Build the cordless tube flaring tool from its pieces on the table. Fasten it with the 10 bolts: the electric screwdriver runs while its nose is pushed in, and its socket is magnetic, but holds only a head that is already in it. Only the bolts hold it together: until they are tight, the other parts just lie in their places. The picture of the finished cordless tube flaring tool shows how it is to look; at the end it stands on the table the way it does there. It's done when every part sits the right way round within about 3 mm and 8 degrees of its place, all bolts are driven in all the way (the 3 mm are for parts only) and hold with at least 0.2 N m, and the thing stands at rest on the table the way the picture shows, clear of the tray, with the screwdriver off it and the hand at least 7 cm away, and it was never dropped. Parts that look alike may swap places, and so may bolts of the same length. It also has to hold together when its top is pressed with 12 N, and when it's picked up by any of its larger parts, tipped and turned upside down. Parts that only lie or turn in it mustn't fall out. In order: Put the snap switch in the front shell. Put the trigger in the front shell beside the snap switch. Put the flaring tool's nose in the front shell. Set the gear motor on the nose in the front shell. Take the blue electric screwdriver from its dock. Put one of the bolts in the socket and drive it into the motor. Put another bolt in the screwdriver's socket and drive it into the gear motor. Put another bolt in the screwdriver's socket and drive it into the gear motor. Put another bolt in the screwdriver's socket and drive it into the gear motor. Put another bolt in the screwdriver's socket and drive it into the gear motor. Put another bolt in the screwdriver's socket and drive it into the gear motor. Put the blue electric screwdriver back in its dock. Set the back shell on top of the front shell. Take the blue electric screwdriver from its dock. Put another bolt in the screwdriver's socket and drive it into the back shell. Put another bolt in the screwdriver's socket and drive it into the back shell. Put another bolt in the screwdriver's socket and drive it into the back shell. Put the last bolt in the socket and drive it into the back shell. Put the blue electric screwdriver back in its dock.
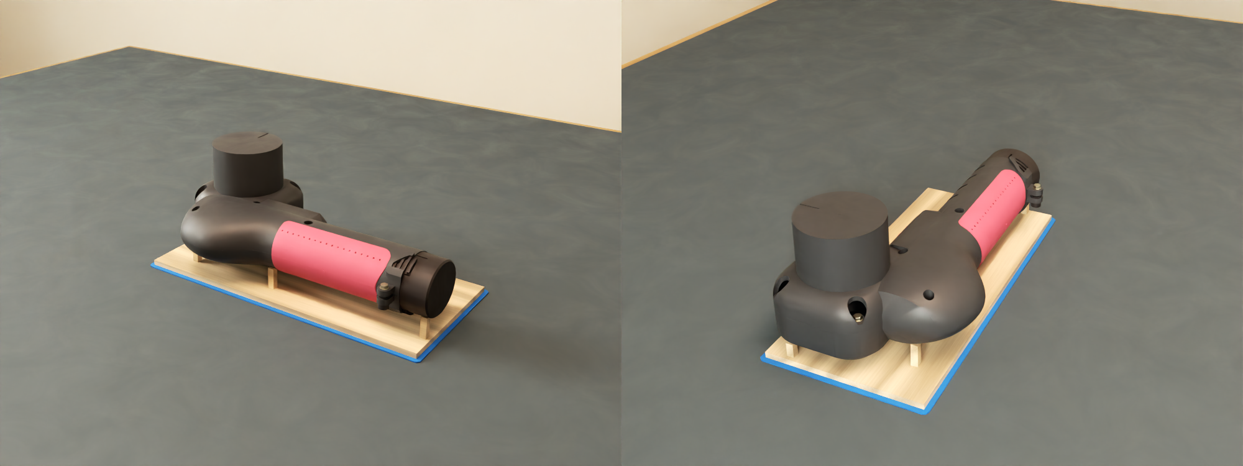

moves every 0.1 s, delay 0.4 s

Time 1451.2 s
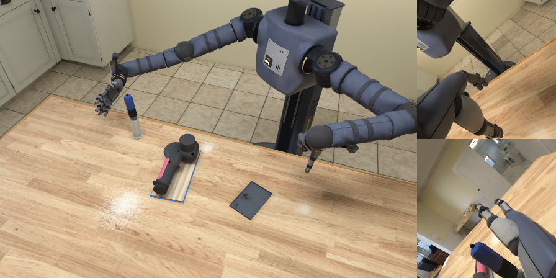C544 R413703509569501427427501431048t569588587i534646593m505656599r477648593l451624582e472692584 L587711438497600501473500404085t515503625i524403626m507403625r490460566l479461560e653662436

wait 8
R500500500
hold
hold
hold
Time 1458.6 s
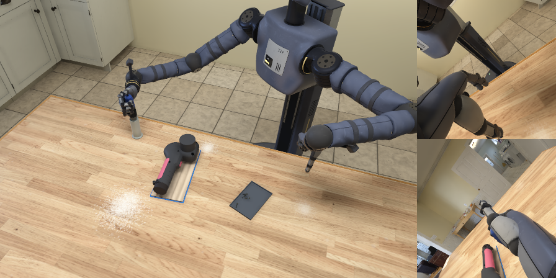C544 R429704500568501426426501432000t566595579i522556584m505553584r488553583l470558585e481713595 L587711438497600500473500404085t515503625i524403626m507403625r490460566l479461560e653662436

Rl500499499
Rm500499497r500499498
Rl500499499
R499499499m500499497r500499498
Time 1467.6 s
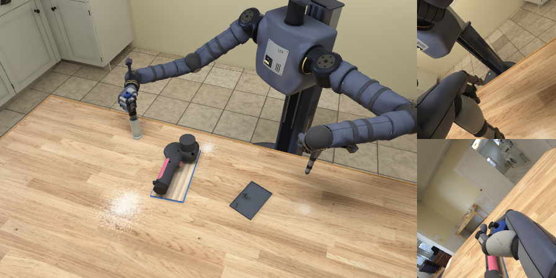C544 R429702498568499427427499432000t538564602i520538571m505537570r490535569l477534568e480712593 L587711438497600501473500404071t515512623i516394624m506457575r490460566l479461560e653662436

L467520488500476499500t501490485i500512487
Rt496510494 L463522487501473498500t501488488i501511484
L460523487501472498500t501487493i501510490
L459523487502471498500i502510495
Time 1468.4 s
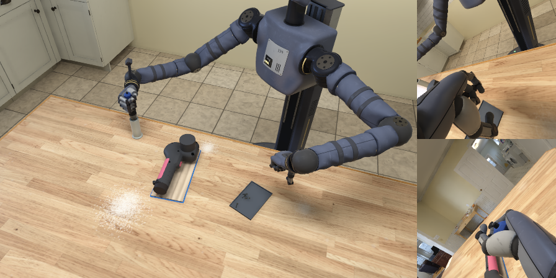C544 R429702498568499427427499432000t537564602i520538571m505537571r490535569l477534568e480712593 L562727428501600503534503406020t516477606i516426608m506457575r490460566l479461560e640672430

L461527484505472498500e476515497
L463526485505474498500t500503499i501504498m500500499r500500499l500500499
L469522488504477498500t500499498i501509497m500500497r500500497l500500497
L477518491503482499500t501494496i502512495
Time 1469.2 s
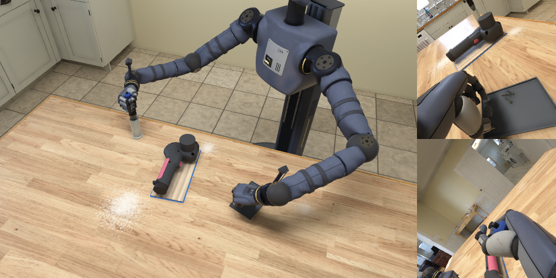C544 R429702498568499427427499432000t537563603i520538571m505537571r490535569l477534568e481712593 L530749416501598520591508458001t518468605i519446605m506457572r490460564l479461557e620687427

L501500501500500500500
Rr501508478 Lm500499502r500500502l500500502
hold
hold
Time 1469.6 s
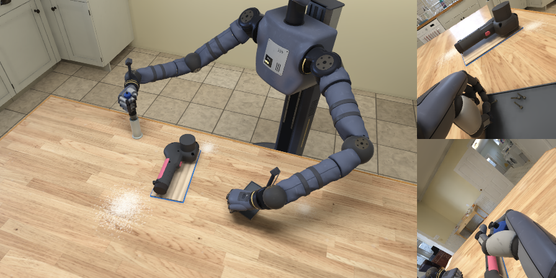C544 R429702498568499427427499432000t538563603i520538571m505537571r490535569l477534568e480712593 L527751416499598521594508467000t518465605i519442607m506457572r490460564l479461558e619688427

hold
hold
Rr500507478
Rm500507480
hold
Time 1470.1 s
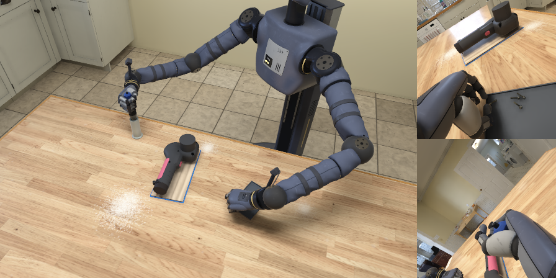C544 R429702498568499427427499432000t537563603i520538571m505537571r491535569l477534568e480712593 L527751415500598521594508466003t517466606i518440608m506456574r490460566l479461560e619688427

hold
hold
hold
hold
Rr500507478
hold
hold
hold
hold
hold
Rr499507478
Rl501507478
hold
hold
hold
Rr500508478
hold
Rt496510494
hold
hold
hold
Rl501506478
hold
hold
Rr500508478
hold
hold
hold
hold
Rm500507480l500506478
hold
hold
hold
Rr501508478
hold
Rl501507478
hold
hold
Rr500507478
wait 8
Rr500507478 L499502502
L498505504
L497509505
L497512504
L499511503
L500508502
L501505501
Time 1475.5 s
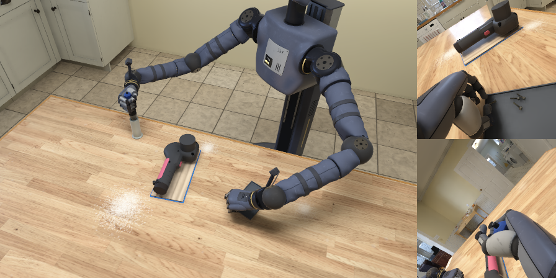C544 R429702498568499427427499432000t537563603i520538571m505537571r491535569l477534568e480712593 L526753416500598521594508466003t517466606i518440608m506456574r490460566l479461560e618689428

Rr499507478
Li500500501
hold
Lt500501502
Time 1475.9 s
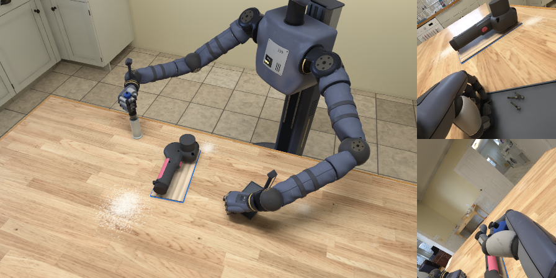C544 R429702498568499427427499432000t537563603i520538571m505537571r491535569l477534568e480712593 L526757417499598521594508467003t518466606i518440607m506456574r490460566l479461560e617691428

Rt497510494 L501503501500500500500
Rr500508478
L501504501
L501505501t500499501i500502500
Lt500496501i501505500
hold
Li500505500
Li500505500
Rr500508478
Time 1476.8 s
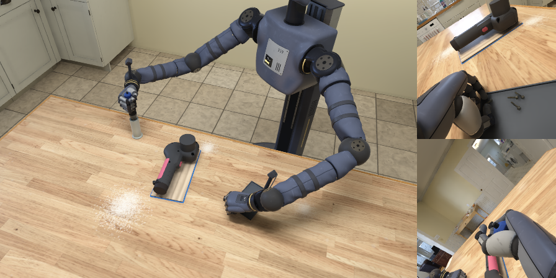C544 R429702499569499427427499431000t538563603i520538571m505537571r490535569l477534568e480712593 L526757417499598521594508467001t518465606i518442608m506456574r490460566l479461560e617691428

Lt499499501
Lt499497501
hold
Lt500500499i501502499
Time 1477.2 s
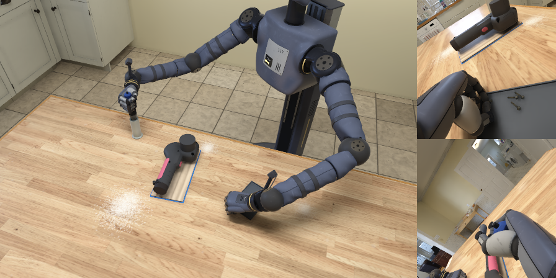C544 R429702499569499427427499431000t538563603i520538571m505537571r490535569l477534568e480712593 L525757417499598521594508467000t518461606i519447608m507456574r490460566l479461560e617691428

Lt501495496i502507495m500500498r500500498l500500498
L501501500t501491494i502512492m500500497r500500497
L502496500t501488493i502513492m500500497l501500497
Rr501508478 L502490499m500500497r500500497e503492497
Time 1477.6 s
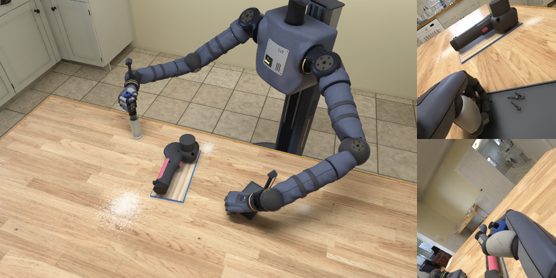C544 R429702499569499427427499431000t538563603i520538571m505537571r490535569l477534568e480712593 L525757417499598521594509467000t518460606i519447609m507456574r490460566l479461560e617691428

L501486499t502487492m500500497r500500497l501500497
Rl500506478 L500488500m500500497
L500490501m500500497r500500497l500500498
L500494501m500500497r500499497l500500498
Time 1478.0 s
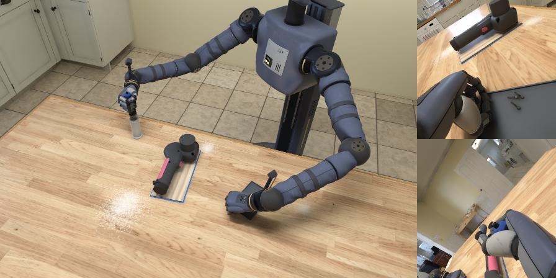C544 R429702498568499427427499432000t538563603i520538571m505537571r490535569l477534568e480712593 L526756417499598521594508467000t518460606i520448608m507456571r490460563l479461557e617691428

Rr500508478 Lm500500497l500500498
Lm500500497r500499498l500499498
Rl501507478 Lm500500497r500499498l500499498
Lm500499498
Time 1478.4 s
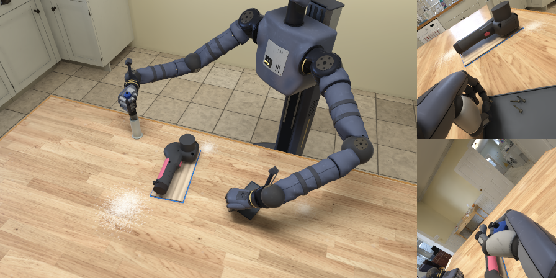C544 R429702498568499427427499432000t538563603i520538571m505537571r491535569l476534568e480712593 L526751417499598521594508467000t517460606i519448608m507456567r490460559l479461554e618688427

Lr500499499l500499499
hold
Lr499499499
hold
Rt496511494r499507478
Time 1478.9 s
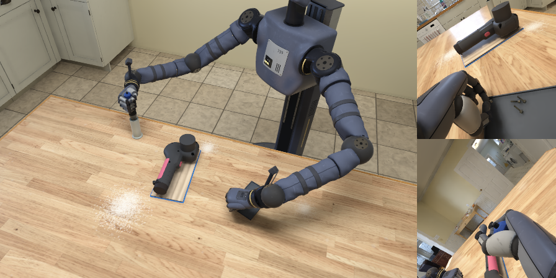C544 R429702498568499427427499432000t538563603i520538571m505537571r491535569l477534568e480712593 L526751417499598521594508467000t517460606i519448608m507455563r490458556l479459551e618688427

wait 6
Rr500508478
hold
hold
hold
hold
hold
Rt496511493i500504481
Lt503487491i502512492
R500494501 L500498502500498500500
R500487502 L498496505501495499500
R500481501t497511493 L497494509502491497500
R499479500r501508478 L496491512504488496500
R499477501 L494489514505484495500
R499477503m501507480 L491488517506480494500
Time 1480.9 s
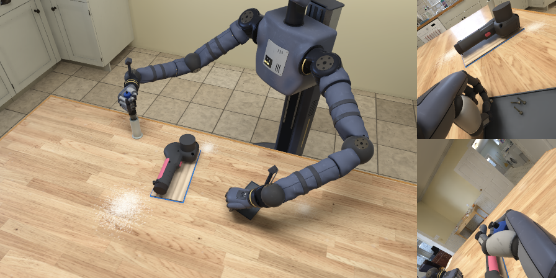C544 R429700499568499427427499432000t537563603i520538571m505537571r490535569l477534568e480712594 L525751418499598522595508470000t518461606i520448608m507455563r489457556l478459551e619688427

R500477503 L490486520507477493500
R500477501e493487506 L491485522508475493500
R500476501 L491484523509475494500
R500475501r500507478 L491484523510475495500
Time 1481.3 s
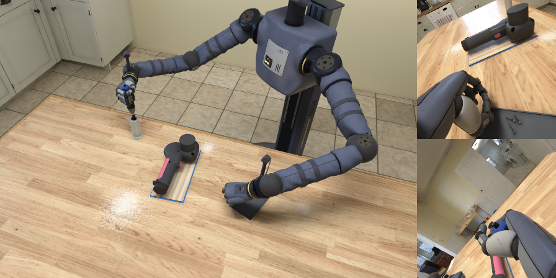C544 R429691498568499427427500432000t538564603i520538571m506537570r491535569l477534568e478709594 L522747424501596529600501494000t518461606i520448608m507455563r489457556l478459551e621684427

R500475499503501500500i499505481 L491485522511475496500
R501475495504501497500 L491484521511474497500
R505481482507503489500 L493484522511474498500
R508491465511506481500m500507480 L495484522511475499500
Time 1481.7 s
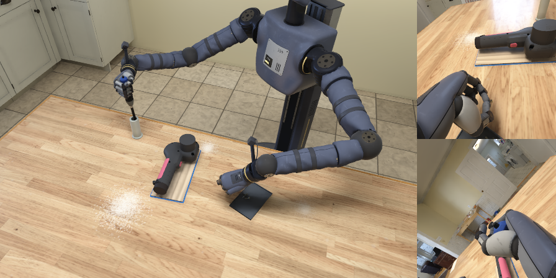C544 R429682498568499427427500432000t538564603i520538571m506537570r491535569l477534568e476706595 L519741433497592540596491526000t518461606i520448608m507455563r489457556l478459551e622681426

R512496454512508475500t496510494r499507478 L495485521512475500500t503486491i502511493
R515498451511510473500 L494487520512474501500
R516499451509512473500e496486485 L493487522511475502500i502511493
R515497451506513474500 L493487524511476503500
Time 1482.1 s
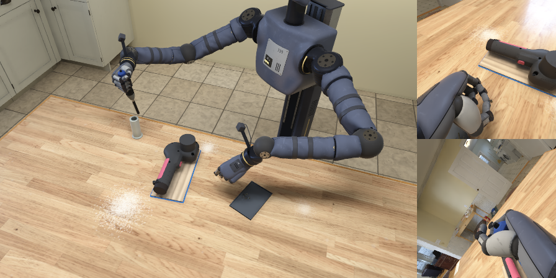C544 R430673490564495424425519436000t538564603i520538571m506537570r491535569l477534568e473700593 L514733445481584552577480561000t518461606i520448608m507455563r489457556l478459551e623679426

R513498453503512476500 L494487522510478503500e490504499
R512500455501511477500 L495489518508481503500
R512500460500510481500 L496490514506484503500
R513499467498508485500r500508478e505493478 L498492513505487503500
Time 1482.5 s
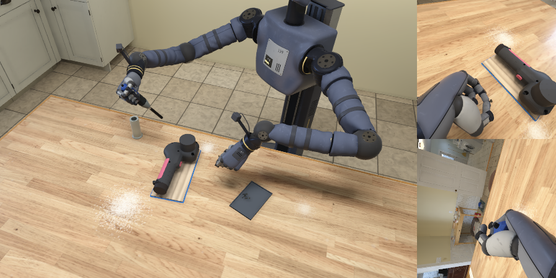C544 R435673471549483414430552450000t537564603i520538571m506537570r490534569l477533568e472696588 L511727453461575554554471579000t518461606i519448608m507455563r489457556l478459551e622681426

R511498477498505488500i500505481 L499494511504491502500
R508498485499503492500 L498496508503494501500
R504499492500502496500 L498498504502496501500
R501500497
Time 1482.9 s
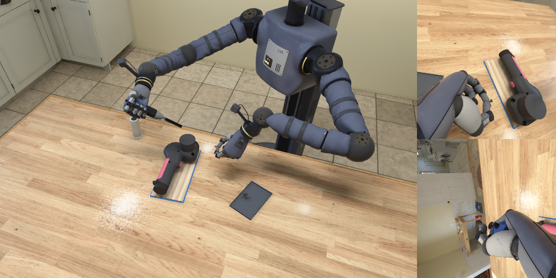C544 R440672450526469409444573460000t537564603i520538571m506537570r490534569l477533568e474692574 L508722461442566548530463588000t518461606i519448608m507455563r489457556l478459551e616684426

R500499500501500499500m500507480
hold
Rl500507478
Ri501504481
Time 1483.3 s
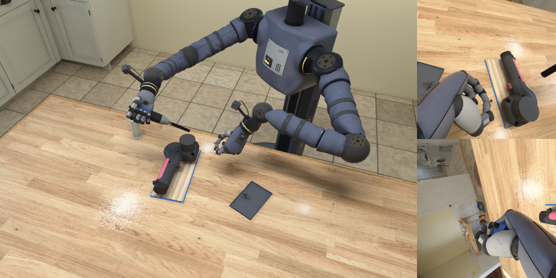C544 R442672446521466408449576460000t537564603i520538571m506537570r490534569l477533568e476691571 L507721463438563546525461588000t518461606i519448608m507455563r489457556l478459551e614685426

hold
hold
R501499500501500499500
Ri500505481
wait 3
Rl501507478
hold
Lt502486490
Rl501505477
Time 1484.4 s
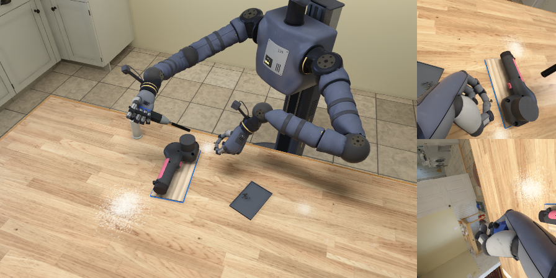C544 R442672446521466408449576460000t537564603i520538571m505536570r491534569l477533568e476691571 L507721463438564546526461588000t518461606i519448608m507455563r489457556l478459551e614685426

Rl500507476
Rl501505477
hold
Rl501506478
hold
hold
Rt497510494 Li502510494
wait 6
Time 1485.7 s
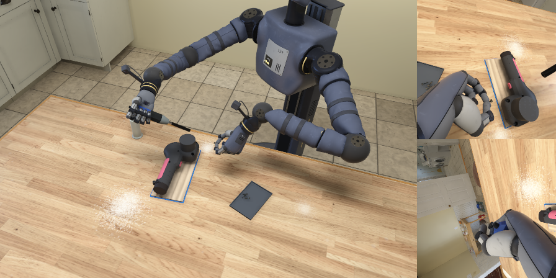C544 R442672446521466408449576460000t537564603i520538571m505536570r491534569l477533568e476691571 L507721463438564546526461588000t518460606i519448608m507455563r489457556l478459551e614685426

hold
hold
Ri499505481
hold
hold
Ri500505481
Rl502506478
hold
hold
Rm499507480l501506477
Rl501506478
hold
Rm500507480
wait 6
Rt496510494
Ri501505481
hold
hold
hold
hold
Ri500505481l500506478
hold
Lt503485489
R505501502497498499500
R511504504492495499500
R519507505487492499500l501506478
R526508505482489499500t497510494
R528510506479488499500
R528510507479489499500m501507480
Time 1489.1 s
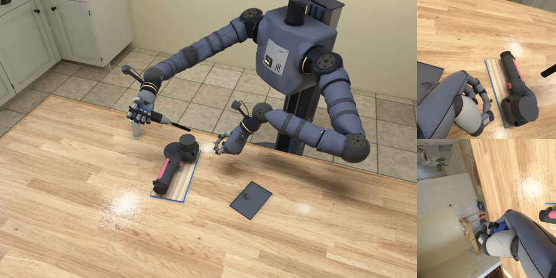C544 R443672446522464409450576458000t537564603i520538571m505536570r491534569l477533568e476693571 L507721463438564546526461588000t519460606i519448608m507455563r489457556l478459551e614685426

R525508506484492499500 Lt502486489
R522507504490495500500
R517505502
R513505500499499500500
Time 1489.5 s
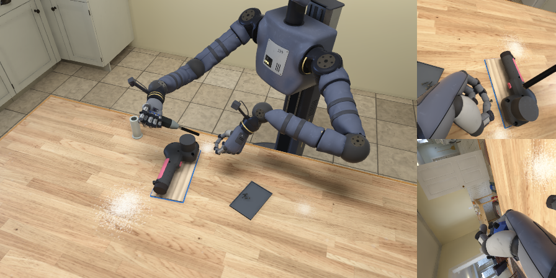C544 R455676450535439429461560430000t537564602i520538570m505536570r491534569l477532568e490713567 L507721463438564546526461588000t519460606i519448608m507455563r489457556l478459551e614685426

R508502500m500507480l501506478
R504501500500500500500i500505481
R501499500
hold
